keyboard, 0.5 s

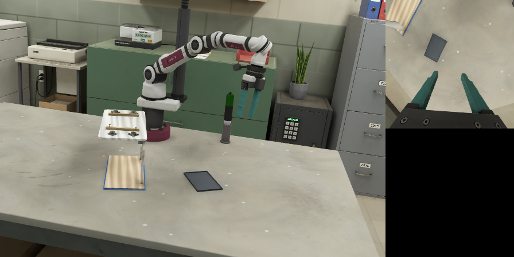R 227 415 1446, -11 99 -10, 72 15 67, 58. Camera 669, 3 32 95, 100 -9 0

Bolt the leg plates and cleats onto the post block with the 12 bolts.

> d80 r7 w80 k4 e10 l3
